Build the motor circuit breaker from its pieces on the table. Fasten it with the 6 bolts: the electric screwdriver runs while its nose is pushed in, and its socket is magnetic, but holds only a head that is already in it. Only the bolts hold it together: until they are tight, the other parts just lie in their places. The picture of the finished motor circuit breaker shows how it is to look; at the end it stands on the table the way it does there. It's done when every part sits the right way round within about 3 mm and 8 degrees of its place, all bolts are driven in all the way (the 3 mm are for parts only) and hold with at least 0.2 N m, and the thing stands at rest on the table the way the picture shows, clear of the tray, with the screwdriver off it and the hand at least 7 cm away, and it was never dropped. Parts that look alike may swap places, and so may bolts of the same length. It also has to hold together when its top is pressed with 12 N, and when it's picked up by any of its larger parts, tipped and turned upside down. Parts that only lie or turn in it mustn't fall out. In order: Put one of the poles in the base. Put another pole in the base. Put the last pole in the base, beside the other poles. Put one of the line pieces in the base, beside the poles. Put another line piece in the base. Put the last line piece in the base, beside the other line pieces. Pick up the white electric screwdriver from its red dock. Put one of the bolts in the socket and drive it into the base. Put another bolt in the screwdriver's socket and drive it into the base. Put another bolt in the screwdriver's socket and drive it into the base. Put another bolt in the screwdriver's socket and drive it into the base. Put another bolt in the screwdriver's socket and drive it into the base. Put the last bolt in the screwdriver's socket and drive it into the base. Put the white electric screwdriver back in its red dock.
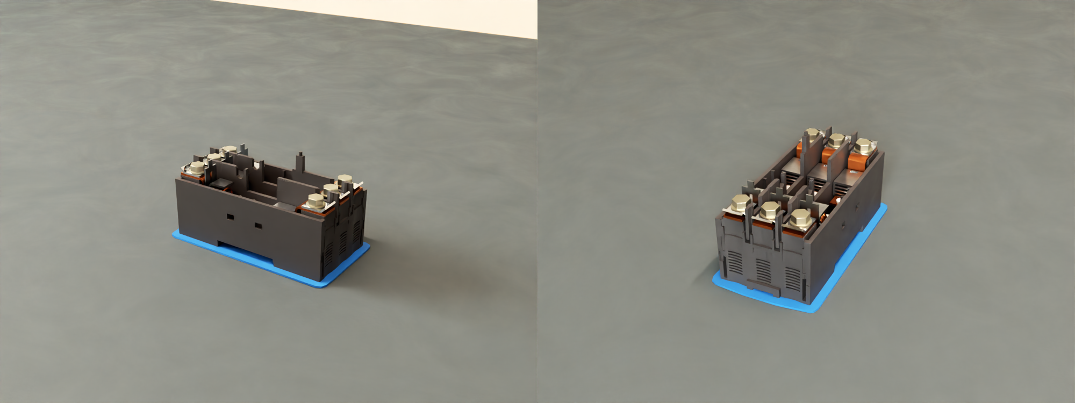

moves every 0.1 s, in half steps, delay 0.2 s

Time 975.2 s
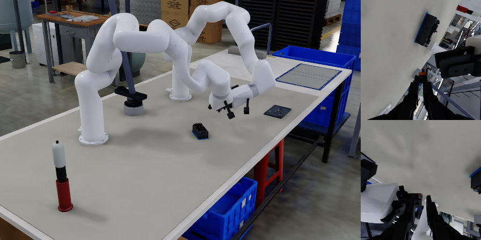C525 R549673657510573568412538473021e451575607 L549676671411537474480417448008e541577727

R501512510
R502508508
hold
hold
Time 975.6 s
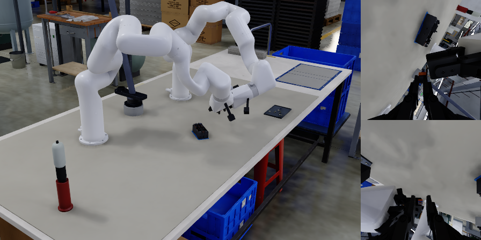C525 R550676660510572568412538472022e454577607 L549676671411537474480417448008e541577727

R501502498500500500479
hold
hold
hold
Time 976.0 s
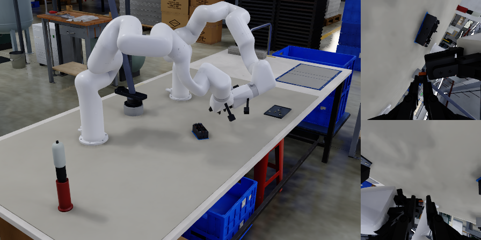C525 R550676660510572568412538472017e455577607 L549676671411537473480417448008e541577727

hold
hold
hold
hold
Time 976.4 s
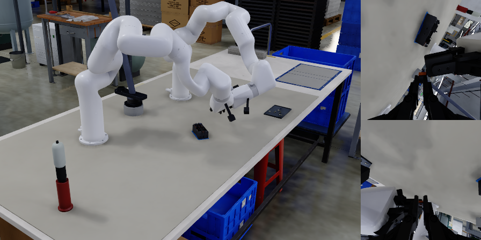C525 R550676660510572568412538472009e455577607 L549676671411537474480417448008e541577727

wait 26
L500500500500500500514
hold
hold
hold
hold
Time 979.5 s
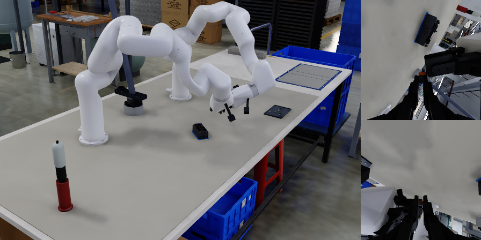C525 R550676660510572568412538472009e455577607 L549676671411537474480417449012e541577727

L502500501
L507498504
L516496509
L526492512499500497500
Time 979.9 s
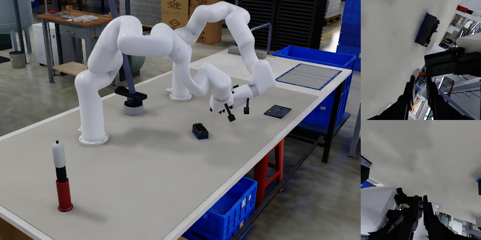C525 R550676660510572568412538472009e455577607 L549676671411537474480417449022e541577727

L532486522500500496500
L536480535501500494500
R496498495497500501500 L540480556504502488500
R489496487490502501500 L541482572504502484500
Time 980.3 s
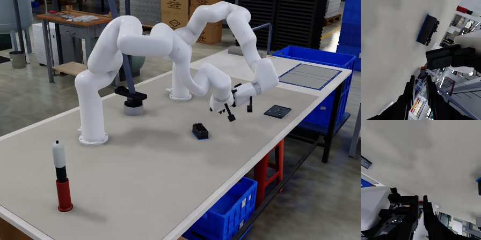C525 R550676660510572568412538472009e455577607 L554674674412539474479417449022e542577729

R479496475482504504500 L538484584503502481500
R469494461472504505500 L534492596505502478500
R456496442461506509500 L533494599506504476500
R449496431451508510500 L534496600506504476500
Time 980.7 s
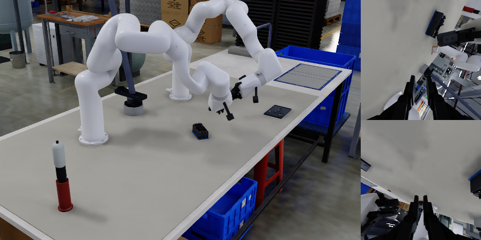C525 R548676657509577563411535471009e452575609 L562670689416549475470421447022e539572735

R439500424445510513500 L540498603506504476500
R437502423445510513500 L538498598506504476500
R444504431451508510500 L537498595506504476500
R454504441457506508500 L537500600507504474500
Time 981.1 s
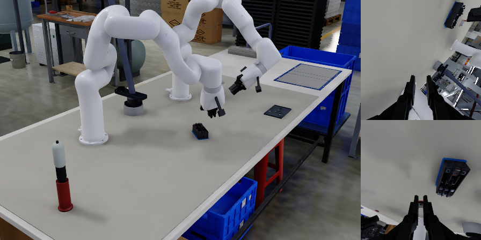C525 R537675643506594534407518468009e441566617 L570669711426564479455430445022e533566743

R467504457468504508500 L534502596506504476500
R477504472479502505500 L532506597506504476500
R488502484489502503500 L528510599506504476500
L528512599507504474500
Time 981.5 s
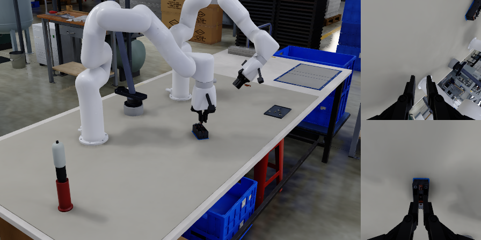C525 R527676631501600505405503469009e434563621 L578669732438577483442441443022e528563750

L526512598506504476500
L526512598506504476500
L527514601506502476500
R500500500 L530514600507502474500
